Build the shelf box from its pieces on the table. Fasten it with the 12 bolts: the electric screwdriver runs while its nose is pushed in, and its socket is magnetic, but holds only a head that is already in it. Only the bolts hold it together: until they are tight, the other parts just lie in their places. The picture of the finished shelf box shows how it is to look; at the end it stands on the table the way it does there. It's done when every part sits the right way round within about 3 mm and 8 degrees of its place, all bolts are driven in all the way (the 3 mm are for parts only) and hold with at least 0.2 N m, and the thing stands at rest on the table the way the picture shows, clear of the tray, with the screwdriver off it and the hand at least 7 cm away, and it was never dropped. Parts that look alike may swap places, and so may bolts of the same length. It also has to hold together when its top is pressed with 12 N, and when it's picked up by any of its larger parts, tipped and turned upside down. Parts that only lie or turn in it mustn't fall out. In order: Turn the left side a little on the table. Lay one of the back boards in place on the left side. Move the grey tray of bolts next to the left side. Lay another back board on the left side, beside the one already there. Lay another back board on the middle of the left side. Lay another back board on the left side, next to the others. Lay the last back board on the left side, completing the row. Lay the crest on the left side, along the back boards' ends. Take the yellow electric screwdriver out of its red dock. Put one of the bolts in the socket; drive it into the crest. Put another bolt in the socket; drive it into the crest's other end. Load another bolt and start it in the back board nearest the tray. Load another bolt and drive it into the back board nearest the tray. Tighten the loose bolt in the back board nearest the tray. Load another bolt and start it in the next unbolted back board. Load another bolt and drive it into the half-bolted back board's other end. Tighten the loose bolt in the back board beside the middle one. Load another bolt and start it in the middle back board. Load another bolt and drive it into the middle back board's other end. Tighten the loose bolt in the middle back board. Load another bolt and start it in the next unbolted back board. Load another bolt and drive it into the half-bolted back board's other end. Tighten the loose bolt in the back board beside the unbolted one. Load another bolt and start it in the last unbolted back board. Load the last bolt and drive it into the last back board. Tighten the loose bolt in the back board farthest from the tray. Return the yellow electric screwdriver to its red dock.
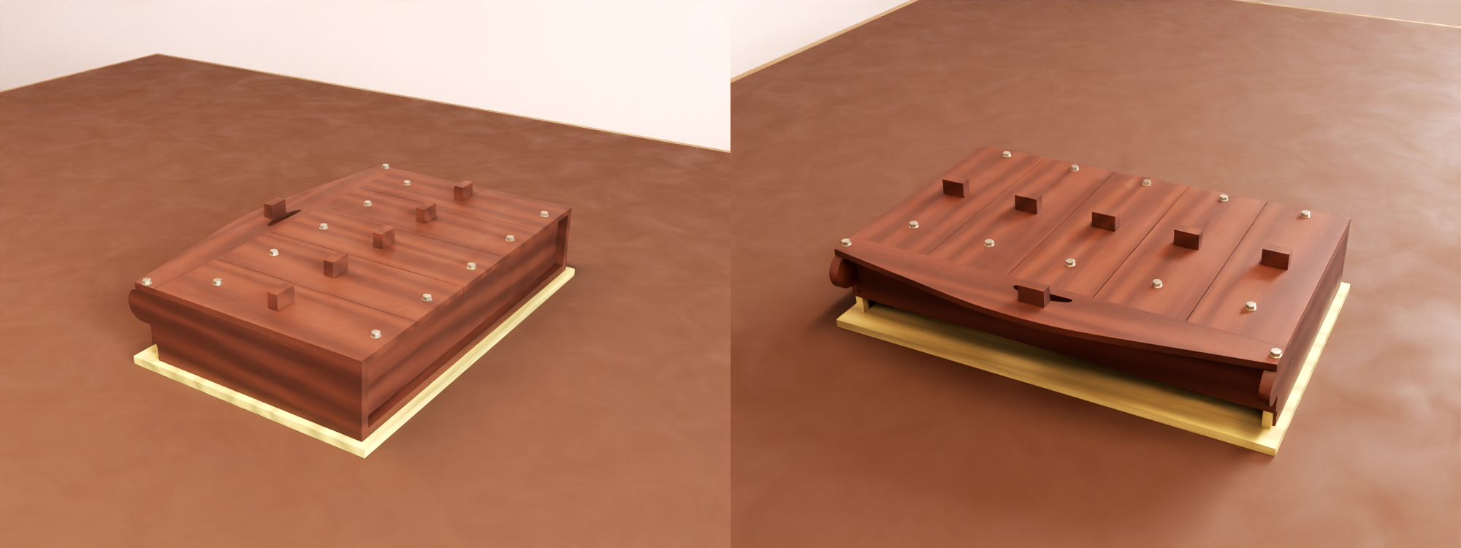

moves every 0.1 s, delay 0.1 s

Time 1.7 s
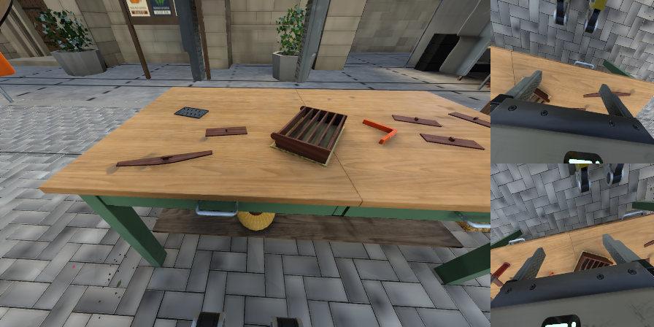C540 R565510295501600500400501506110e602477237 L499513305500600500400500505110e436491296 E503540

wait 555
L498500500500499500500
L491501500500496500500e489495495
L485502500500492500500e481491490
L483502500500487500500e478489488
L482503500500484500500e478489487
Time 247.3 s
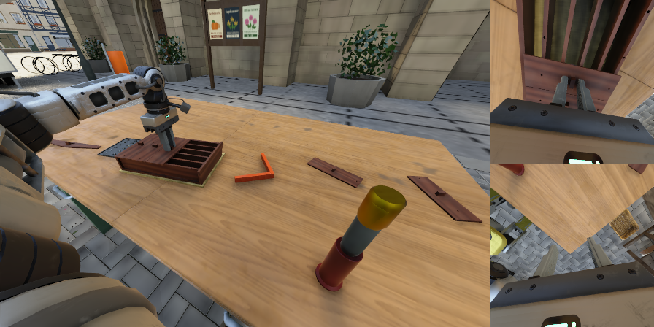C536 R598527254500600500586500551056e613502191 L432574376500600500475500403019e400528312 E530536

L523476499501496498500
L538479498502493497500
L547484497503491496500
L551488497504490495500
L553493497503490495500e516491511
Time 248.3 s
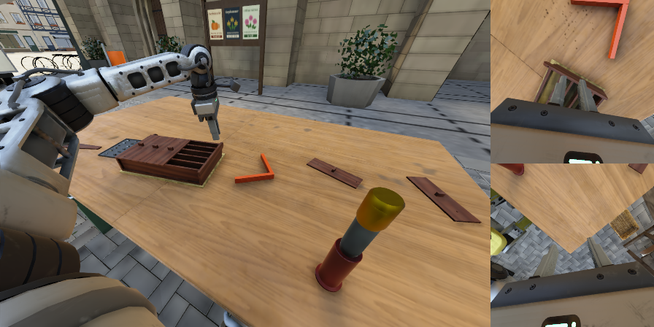C536 R598527254500600500586500551056e614502191 L478562373512599512506511401023e415522322 E530536

L551502496502490494500
L552502496502490494500
L553503496502490493500
L553503496502490493500
L552504495502491493500
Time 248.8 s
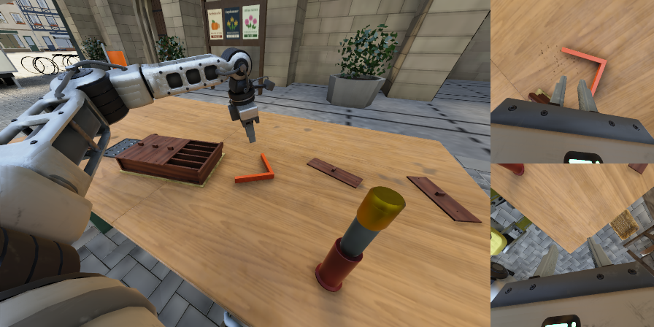C536 R598527254500600500586500551056e613502191 L506563371520596518526513404023e430520328 E530536

L552504496502491493500e534496505
L552504496502490493500
L552503496502490493500
L552504496501491493500
L551506496501491493500
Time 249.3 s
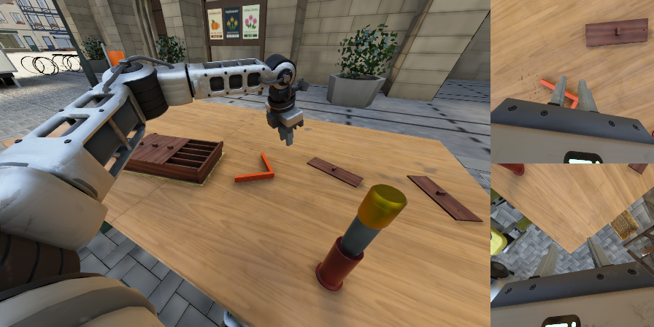C536 R598526254500600500586500551056e613502191 L535564368528593526544511411023e449518331 E530536

L551508496501491492500
L551508496501491492500
L551510496501491492500
L550513496501491492500
L547518497501492493500
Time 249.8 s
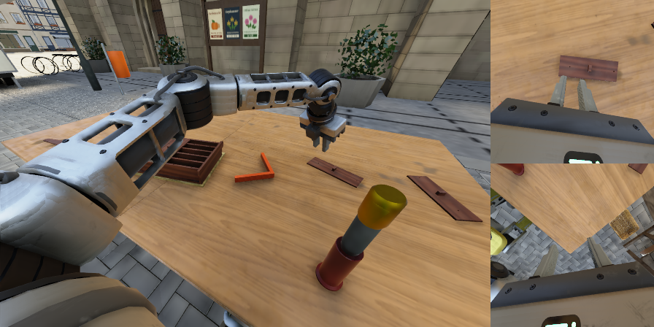C536 R598526254500600500586500551056e613502191 L563569366536588532560504420023e472521329 E530536

L540520497501494494500
L525520497500496496500
L512516499
L504508501
hold
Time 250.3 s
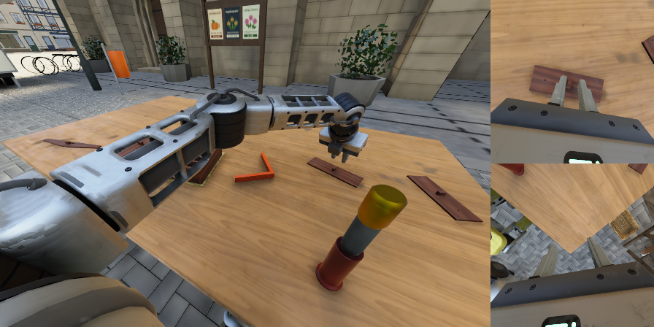C536 R598526254500600500586500551056e613502191 L578578364539585535567500426023e488528323 E530536

L499500500
hold
hold
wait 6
L500502500
L500509501
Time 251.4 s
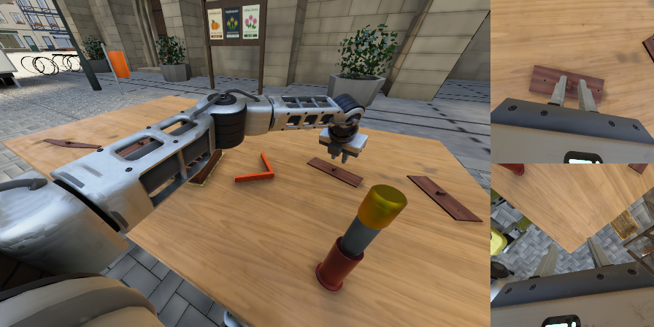C536 R598526254500600500586500551056e613502191 L578578364539585535567500425023e488529323 E530536

L499515502500499500500
L499516501
L499515500
L500513500
L500510501
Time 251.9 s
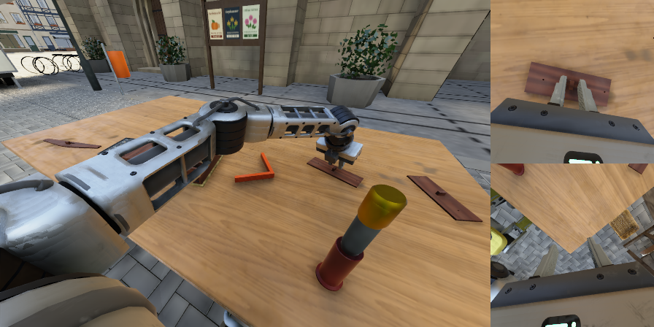C536 R598526254500600500586500551056e613502191 L577586365539585535567500426023e488532323 E530536

L500505500
hold
L500500500
L500500500500500500477
L500500500
